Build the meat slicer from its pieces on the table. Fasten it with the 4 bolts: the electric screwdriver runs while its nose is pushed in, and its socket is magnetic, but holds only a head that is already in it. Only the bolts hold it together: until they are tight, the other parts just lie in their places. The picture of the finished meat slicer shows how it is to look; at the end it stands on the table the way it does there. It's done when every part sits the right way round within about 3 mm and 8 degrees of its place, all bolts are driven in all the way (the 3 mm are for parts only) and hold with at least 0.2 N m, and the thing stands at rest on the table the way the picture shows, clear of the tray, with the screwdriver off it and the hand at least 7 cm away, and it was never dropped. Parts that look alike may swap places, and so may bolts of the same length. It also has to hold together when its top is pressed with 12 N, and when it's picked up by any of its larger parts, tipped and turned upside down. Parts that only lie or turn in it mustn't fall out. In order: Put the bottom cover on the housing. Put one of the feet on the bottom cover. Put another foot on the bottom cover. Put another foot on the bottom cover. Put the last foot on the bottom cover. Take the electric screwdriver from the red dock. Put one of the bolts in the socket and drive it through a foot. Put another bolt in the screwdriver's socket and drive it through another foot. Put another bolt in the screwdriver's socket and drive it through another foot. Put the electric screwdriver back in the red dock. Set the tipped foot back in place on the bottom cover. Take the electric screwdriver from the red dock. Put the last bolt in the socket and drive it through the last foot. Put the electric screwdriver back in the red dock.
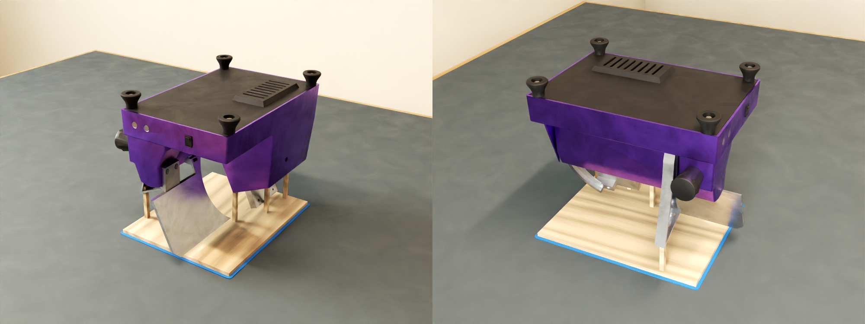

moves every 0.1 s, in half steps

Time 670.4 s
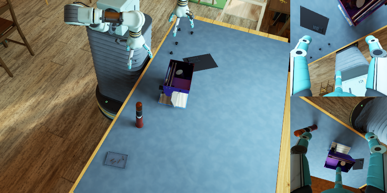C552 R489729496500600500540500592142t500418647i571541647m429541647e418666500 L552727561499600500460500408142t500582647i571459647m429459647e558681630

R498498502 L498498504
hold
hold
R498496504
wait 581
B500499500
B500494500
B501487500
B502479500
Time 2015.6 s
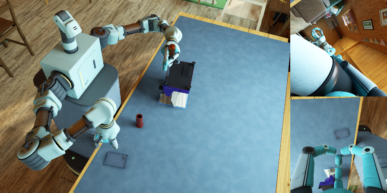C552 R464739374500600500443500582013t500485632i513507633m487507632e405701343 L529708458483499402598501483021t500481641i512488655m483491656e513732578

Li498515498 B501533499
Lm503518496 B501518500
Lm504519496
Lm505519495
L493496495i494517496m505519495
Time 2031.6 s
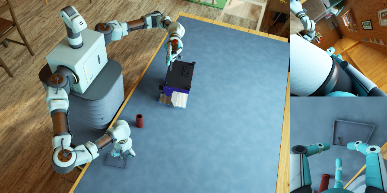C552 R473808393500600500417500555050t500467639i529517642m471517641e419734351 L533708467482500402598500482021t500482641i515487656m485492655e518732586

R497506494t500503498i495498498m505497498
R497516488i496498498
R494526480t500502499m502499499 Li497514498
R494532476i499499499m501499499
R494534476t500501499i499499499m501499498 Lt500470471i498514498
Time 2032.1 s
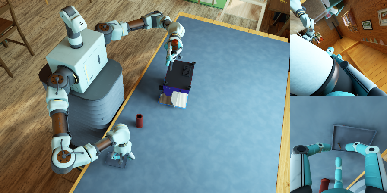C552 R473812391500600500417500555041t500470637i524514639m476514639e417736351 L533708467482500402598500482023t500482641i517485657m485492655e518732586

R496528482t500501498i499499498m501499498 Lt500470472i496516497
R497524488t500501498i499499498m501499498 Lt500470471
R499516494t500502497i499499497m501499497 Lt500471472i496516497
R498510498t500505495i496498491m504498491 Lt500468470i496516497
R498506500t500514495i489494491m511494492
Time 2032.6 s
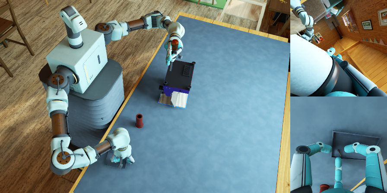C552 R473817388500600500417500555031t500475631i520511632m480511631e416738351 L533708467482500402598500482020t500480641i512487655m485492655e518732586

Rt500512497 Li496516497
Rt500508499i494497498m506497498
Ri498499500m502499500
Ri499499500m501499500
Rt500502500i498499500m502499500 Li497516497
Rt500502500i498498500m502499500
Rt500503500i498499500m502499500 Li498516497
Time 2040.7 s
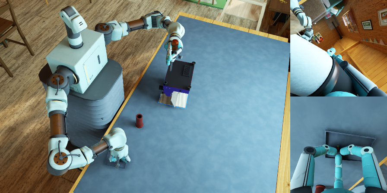C552 R469818389500600500416500554010t500487632i511507633m489507632e413738350 L533708467482500402598500482021t500481641i512488655m483491656e518732586

R498504502 Lm497515498
Lm499515498
Rm499500501
Li500514498m501517497
Rm498501502 Lt501472474m502517497
Lt501473475
Lt501472474m501516497
Rm497501502 Lt501474476i501514498m502517496
Rm497501503 Lt501473475m502517496
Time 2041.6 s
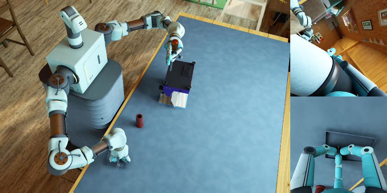C552 R469818389500600501416500554010t500486632i512507633m490506631e413738350 L533708467482500402598500482021t500480641i512488655m483491656e518732586

Ri499499499m499500501 Lt501473475m502517496
Rt500502499i496498498m502499499 Lt501473475i500514498
Rt500505497i494496496m505497497 Lm500515497
Rt500505497i493496496m506496497 Lt501473475
Rt500504498 Lt501473475
Lt501475477
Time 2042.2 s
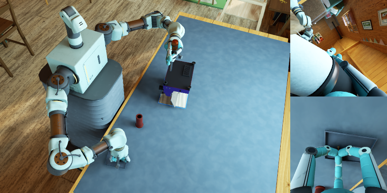C552 R469819389500600501416500554000t500491630i507504630m493504629e413738351 L533708467482500402598500482018t500480640i512489655m487494654e518732586

Rt500501501i498499500m501500501 Lt501474476
Rm501500500
Ri498499499 Lt501474476i501514499m498514498
Rt500502499i497499498m502499499 Lt501473475
Lt501473476i502513499m497514498
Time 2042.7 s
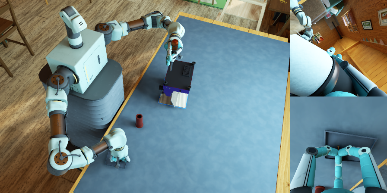C552 R469818389500600500416500554000t500491631i507504631m493504630e413738351 L533708467482500402598500482020t500480640i514487656m486493655e518732586

Lt501475477m497514498
Lt501473476i500514498
Lt501471474i499515498m497513498
Li498515498
Lt501471474m497514498
Lt501472474i499515498
Li499515498
Lt501475477
Li498515498
hold
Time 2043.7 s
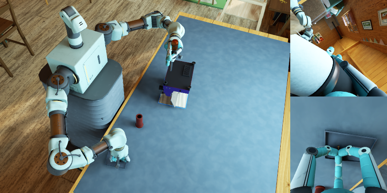C552 R469818389500600500416500554000t500491631i507504631m493504630e413738351 L533708467482500402598500482024t500481641i518485657m484492655e518732586

Lt501474476i497516497m498514498
Lt501474476
Li496516497
Lt501475477i496516496
Lt501476478i496516496
hold
Lt501476479i497515497
Lt501476478
Lt501474477i498514497
Lt501473476i499513498m499515498
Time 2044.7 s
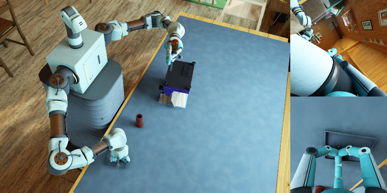C552 R469818389500600500416500554000t500491631i507504631m493504630e413738351 L533708467482500402598500482019t500481641i510490654m482491656e518732586

Lt501475477i500512498
Lt501475478
Lt501476479i501512499m503516497
Lt501476478i500512499m504517496
Lt501474477i501511499
Lt501473477i500511499
Lt501475478m501516497
Lt501474477
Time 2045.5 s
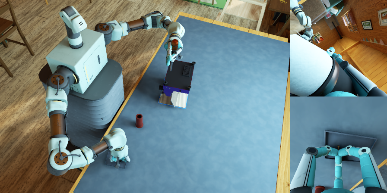C552 R469818389500600500416500554000t500491631i507504631m493504630e413738351 L533708467482500402598500482018t500485644i514487656m485492655e518732586

Lt501471476
Lt501471476
Lt501474477i496515497
Lt501473476
Lt501471475
Lt501472475
Lt501472475i499513498
Lt501471475
Lt501471474
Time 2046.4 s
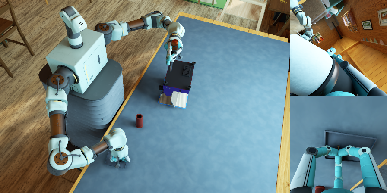C552 R469818389500600500416500554000t500491631i507504631m493504630e413738351 L533708467482500402598500482019t500482642i512488655m484492656e518732586

Lt501473475m501516496
Lt501472475
Lt501473476m501516496
Lt501473475m500515497
Lt501470474i500512499m500515497
Lt501470474
Lt501472474m499514497
Lt501470473i499514498m498514498
Lt501470473i499514498
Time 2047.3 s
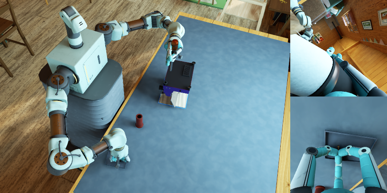C552 R469818389500600500416500554000t500491631i507504631m493504630e413738351 L533708467482500402598500482018t500482642i515486656m489494654e518732586

Lt501471473i499514498
Lt501471473i498514497m497513498
Lt501471473i497515497m496513499
Lt501472474
Lt501473475i498514498m497513498
Lt501472474m498515498
Lt501470473i499513498m499515498
Lt501470472m500515497
Lt501469472i500513498
Lt501469472m503517496
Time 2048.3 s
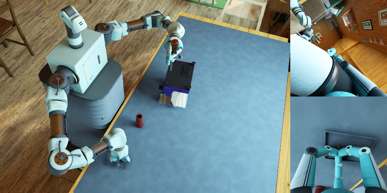C552 R469818389500600500416500554000t500491631i507504631m493504630e413738351 L533708467482500402598500482020t500482642i511488655m482491656e518732586

Lt501470472
Lt501469471
Lt501468471
Lt501470471
Lt501471472
Lt501471472
Lt501472473
Lt501471472
Lt501473474
Lt501472473m498514498
Lt501472473
Lt501473474m497514498
Lt501473475
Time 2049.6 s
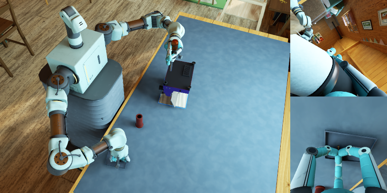C552 R469818389500600500416500554000t500491631i507504631m493504630e413738351 L533708467482500402598500482020t500479639i512488655m485492655e518732586

Lt501474475i501513499m498514498
Lt501473474
Lt501470472i501513499
Lt501472474
Lt501474476
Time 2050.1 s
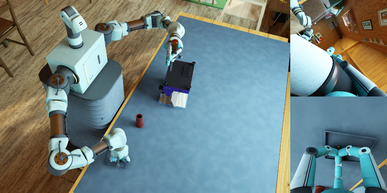C552 R469818389500600500416500554000t500491631i507504631m493504630e413738351 L533708467482500402598500482021t500483643i515486656m484491656e518732586

Lt501473474i499514498
Lt501469472i497515498
Lt501470472i498515498
Lt501474475i496516497m500515498
Lt501474476
Lt501475476m500516497
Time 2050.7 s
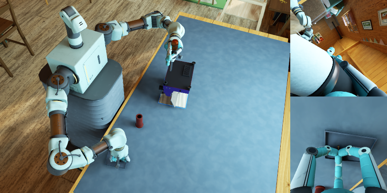C552 R469818389500600500416500554000t500491631i507504631m493504630e413738351 L533708467482500402598500482024t500481641i514487656m481490657e518732586

Lt501472474i498515498m500516497
Lt501470473m503517497
Lt501471473i498515498m505518496
Lt501470473i498515498
Lt501472474i496516497m502517496
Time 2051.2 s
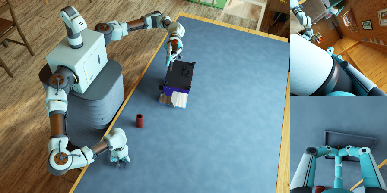C552 R469818389500600500416500554000t500491631i507504631m493504630e413738351 L533708467482500402598500482022t500484643i517485657m484491656e518732586

Lt501471473m502517496
Lt501469472m502517496
Lt501471473i496516496
Lt501471473i496516496
Lt501471473
Lt501470472i497515497
Lt501469471i497514497
Lt501470471
Lt501471473i499513497
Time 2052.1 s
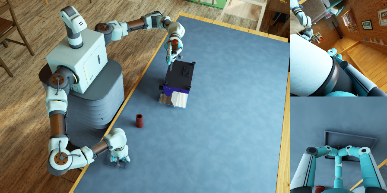C552 R469818389500600500416500554000t500491631i507504631m493504630e413738351 L533708467482500402598500482016t500480640i509490654m487493655e518732586

Lt501473474i499513498m499515498
Lt501472473i500512498
Lt501470472i500512499m498515498
Lt501471472i500512498m499515497
Lt501471473i501512499m501516497
Lt501471473i501511499m500516497
Lt501471472i503510500m500516497
Lt501469471
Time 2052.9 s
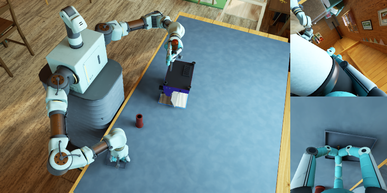C552 R469818389500600500416500554000t500491631i507504631m493504630e413738351 L533708467482500402598500482021t500481641i513487656m484492656e518732586

Lt501471472m501516497
Lt501472473
Lt501471473
Lt501473475
Lt501471472
Lt501467471
Lt501468471i497514498m501517496
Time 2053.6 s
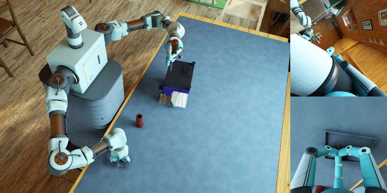C552 R469818389500600500416500554000t500491631i507504631m493504630e413738351 L533708467482500402598500482023t500480640i516486656m484491656e518732586

Lt501472473
L496498498500500500500t501472473i495515497m501516496
R498496500 L493500491500502500500t501472473
R498490500 L488504479502506500500t501471473i495515496m498514498
R498478500 L480508460504512498500t501472474i497514497m497514498
R500464502500498500500 L473514440504516498500t501470472m497514498
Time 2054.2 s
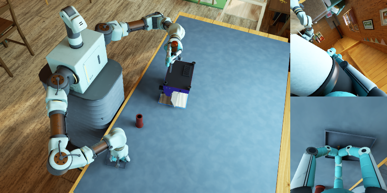C552 R469818389500600500416500554000t500491631i507504631m493504630e413738350 L532708465481499402598501481015t500485644i511488655m487493654e519733584

R500448504502496498500 L465520423504522498500t501468471i498513497m499515497
R505436512506486495500 L458524411504524500500t501468471i498513498
R514430523511472491500 L455528406502526500500t501469471i498513498m497514498
R525432536519456486500 L455528406502526500500t501472473i498513498m496513499
R535440551526438478500 L460526413500524500500t501472473i499512498
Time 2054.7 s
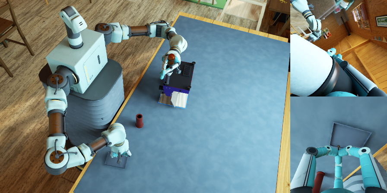C552 R471807391503600504411501546000t500491631i507504631m493504630e412733350 L525713449465500406594500465016t500482642i511489655m487493654e526737566

R542448561530426471500 L467520427500520500500t501470471i500512499m497514498
R542454569531418463500 L475514448500514500500t501471472
R545456572530416457500 L483508467500508500500t501473474i500512499
R543456575528418451500 Lt501473474i499513498
R545456576525420446500 Lt501473474i499513498
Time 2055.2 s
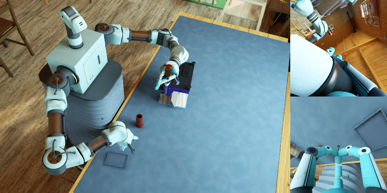C552 R480797404516594529402518496000t500491631i507504631m493504630e411733349 L519718436454499411589501454022t500480640i515486656m485492655e529741553

R545458574523422440500e504514504 Lt501471473i499514498
R543458575520424436500 Lt501472473i498514498
R543458573518428432500 Lt501470472
R543458573516432428500 Lt501469471i497515497m498514498
R542460571513436423500 Lt501471472
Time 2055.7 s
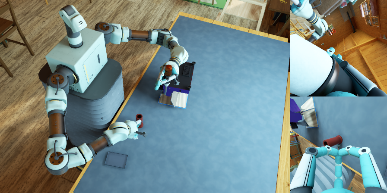C552 R490788422531576558438562452000t500491631i507504631m493504630e412737350 L519718436454499411589501454020t500481641i513487656m485492655e529741553

R542458571511440419500 Lt501471472
R542458571509444415500 Lt501472473
R543458573508450413500 Lt501474475
R545458572506454411500 Lt501474475
R547458574506460407500 Lt501472473
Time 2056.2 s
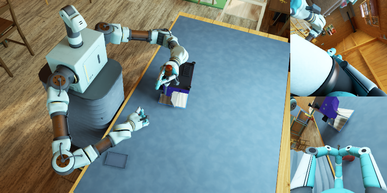C552 R500779437541549577504583444000t500491631i507504631m493504630e416747353 L519718436454499411589501454020t500480640i511488655m484492656e529741553

R549458576504464405500 Lt501473474
R547460576502472405500 Lt501474476m500515498
R545462578500478412500 Lt501475476i501513499
R541464575501484424500 Lt501473475
R536470569501490442500 Lt501471473i501513499m500516497
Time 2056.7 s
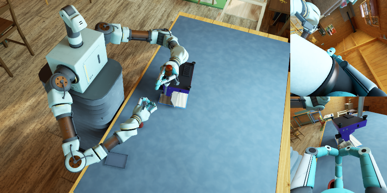C552 R510770452546520586562562452000t500491631i507504631m493504630e424764362 L519718436454499411589501454024t500481641i513487656m480489657e529741553

R529476558500494460500 Lt501472473m502517497
R520482542500498478500 Lt501472474i499515498
R512486527 Lt501474476i499515498m504518496
Lt501475476
R501494506500500498500 Lt501472474m505518496
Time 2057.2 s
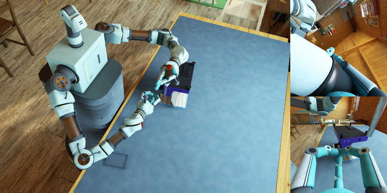C552 R514767460547512588573550454000t500491631i507504631m493504630e430769368 L519718436454499411589501454024t500483643i515486656m480489657e529741553

L496496500t501470473i498515497m506519495
Lt501473475i498516497
Lt501471473i497516497m506519495
Lt501470473i498515497m504518495
Lt501471473m506518494
Lt501472474i498515497m504518494
Lt501472473i498515497m503517494
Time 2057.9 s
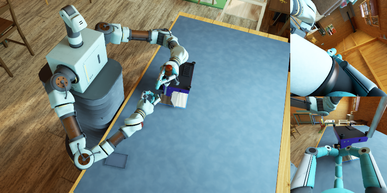C552 R514767460547511588574550454000t500491631i507504631m493504630e430769368 L519718436454499411589501454016t500481641i510489654m487494654e529741553

Lt501473474m501515494
Lt501472474m500515495
Lt501475476i500514498m497513497
Lt501473475m494512499
Lt501472474i501513499m493511500
Lt501472474i501513499m493511501
Lt501470473i502512499m493511501
Lt501472473i502512499
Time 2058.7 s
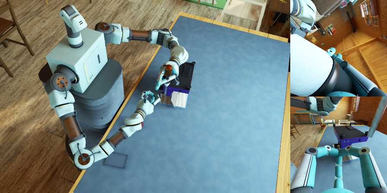C552 R514767460547511588574550454000t500491631i507504631m493504630e430769368 L519718436454499411589501454015t500484643i513488655m488494654e529741553

Lt501471473
Lt501470472
Lt501473474
Lt501473474
Lt501474476i499514498m497513498
Lt501475476
Lt501473475i498514498m497513499
Lt501471473
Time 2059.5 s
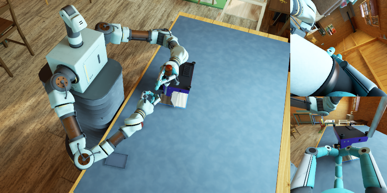C552 R514767460547511588574550454000t500491631i507504631m493504630e430769368 L519718436454499411589501454019t500481641i514487656m487493654e529741553

Lt501473474m497513499
Lt501472474m497513499
Lt501474476i496515497
Lt501475476m498514498
Lt501472474i497514498
Lt501470473i498514497
Lt501473474i498514497m501516497
Lt501472474i498514498m502516497
